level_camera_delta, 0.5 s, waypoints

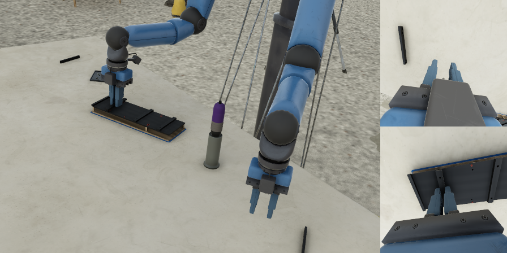R -186 691 1393, 0 100 0, 87 0 -49, 10. L 234 673 850, -1 100 1, -96 -1 29, 30. Base. Camera 735, 5 48 88, 100 -9 0

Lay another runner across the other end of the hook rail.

R500500500500500500490 L518516486499499498500 B500500500
